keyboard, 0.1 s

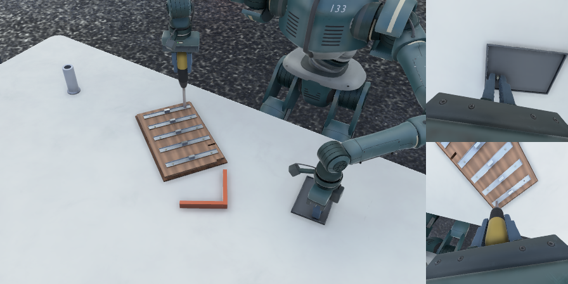R -93 753 1149, 1 100 1, -100 1 5, 33. L 291 915 702, 0 100 0, 55 0 84, 11. Base. Camera 1692, 0 68 73, 100 -1 0

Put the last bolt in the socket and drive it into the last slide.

R> x32 L> d2 s2
